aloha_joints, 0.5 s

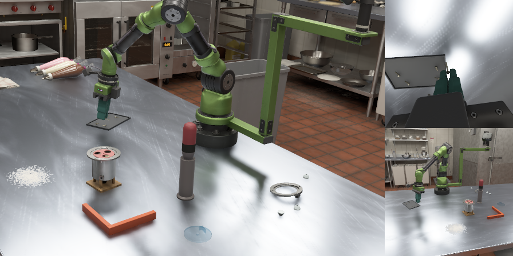R joints -11 36 -60 119 35 48 142, 299 -248 56, 9 -12 -99, 80 60 0, 6. Camera 1037 1230 657, -57 -74 -36, -81 59 6
[-0.184, 0.633, -1.047, 2.081, 0.613, 0.845, 2.481, 0.07]

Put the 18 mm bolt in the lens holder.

[-0.203, 0.382, -0.824, 2.199, 0.726, 0.568, 2.002, 0.00]
